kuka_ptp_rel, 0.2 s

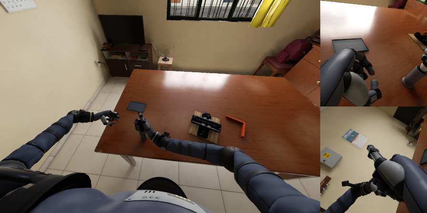R joints 41 9 -97 75 60 40 80, 394 221 193, -28 92 27, 96 27 10, 0, tips 66 95 79, 21 34 76, 5 31 68, -11 29 63, -27 34 68. L joints 0 57 -12 78 124 -60 -28, 442 351 105, -20 -76 -61, -97 25 0, 3, tips 18 -34 106, 18 -60 108, 6 -44 74, -10 -40 66, -21 -39 59. Torso joints 758. Base. Head 9 50. Camera 126 13 705, 63 10 -77, 16 -99 0

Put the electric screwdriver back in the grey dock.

R: PTP_REL {A1 -0.04, A2 -0.08, A3 -0.05, A4 -0.20, A5 -0.09, A6 0.11, A7 0.10}
L: GRIP(2.8)
